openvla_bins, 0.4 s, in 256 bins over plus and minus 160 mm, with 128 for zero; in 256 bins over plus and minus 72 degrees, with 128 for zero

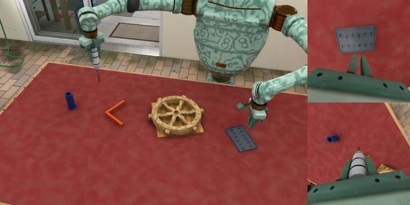R -293 -224 1283, 0 73 68, 68 -50 54, 37. L 457 103 1210, 1 73 68, 4 -68 73, 12. Base. Camera 985, -1 -73 -68

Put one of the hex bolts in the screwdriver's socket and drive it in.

128 128 128 128 128 128 63 127 136 128 128 91 91 27 128 128 128
